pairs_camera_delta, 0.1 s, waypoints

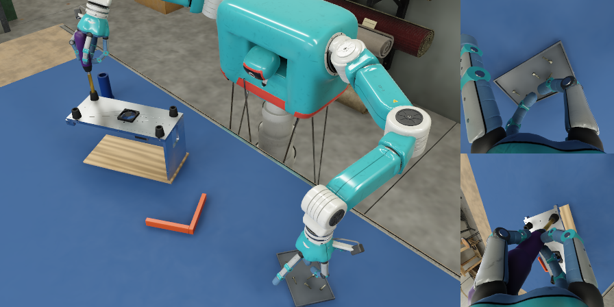R -407 -269 1226, -31 89 35, 95 26 18, 24, tips 0 -22 121, 16 0 118, 0 15 118, -21 0 120. L 188 267 1004, 0 75 66, 47 59 -66, 7, tips 0 10 111, 97 0 108, 0 -10 111, -96 0 108. Base. Camera 910, 1 -75 -66

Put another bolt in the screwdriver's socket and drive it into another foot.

R: position x=-2 y=+6 z=+3 rotation rx=+0.1 ry=+0.2 rz=-0.4 grip=-14 thumb thumb_x=-1 thumb_y=+26 thumb_z=-17 index index_x=-25 index_y=-10 index_z=-18 middle middle_x=+2 middle_y=-15 middle_z=-9 ring ring_x=+27 ring_y=-11 ring_z=-19 | L: position x=+0 y=+0 z=+0 rotation rx=+0.0 ry=-0.5 rz=-0.3 grip=+1 thumb thumb_x=+0 thumb_y=+0 thumb_z=+0 index index_x=-1 index_y=+0 index_z=+1 middle middle_x=+0 middle_y=+0 middle_z=+0 ring ring_x=+0 ring_y=+0 ring_z=+0 | base forward=+0 left=+0 turn_left=+0.0
